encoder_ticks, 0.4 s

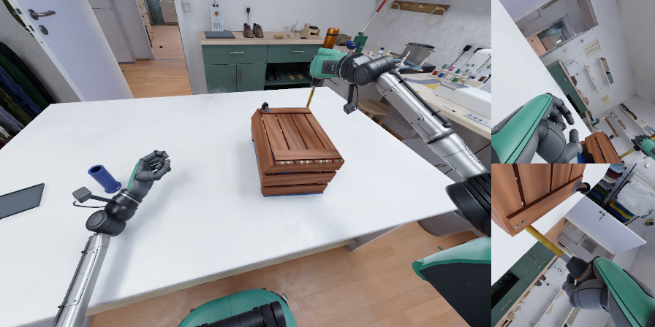R joints 56 61 -29 89 56 -30 -81, 719 -430 1063, 86 -50 -12, 48 87 -15, 0, tips 34 65 102, 20 39 66, 6 38 66, -10 34 62, -22 32 59. L joints 6 13 -4 101 112 -31 2, 548 103 880, 25 -95 20, -97 -26 0, 1, tips 17 -35 107, 18 -59 108, 7 -43 74, -10 -40 66, -21 -39 59. Torso joints 197. Base. Head -14 37. Camera 163 -21 1243, 65 -19 -74, -23 -97 4
2686,2738,1721,3061,2683,1706,1129,0,34,65,102,20,39,66,6,38,66,-10,34,62,-22,32,59,2117,2201,2004,3197,3320,1694,2071,1,17,-35,107,18,-59,108,7,-43,74,-10,-40,66,-21,-39,59,197,0,0,2048,1892,2473

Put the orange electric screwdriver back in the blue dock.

2703,2736,1720,3058,2692,1688,1123,0,34,65,102,21,47,57,5,48,59,-10,44,54,-22,40,47,2117,2200,2004,3196,3321,1693,2069,1,17,-35,107,18,-59,108,7,-43,74,-10,-40,66,-21,-39,59,198,0,0,2048,1892,2473
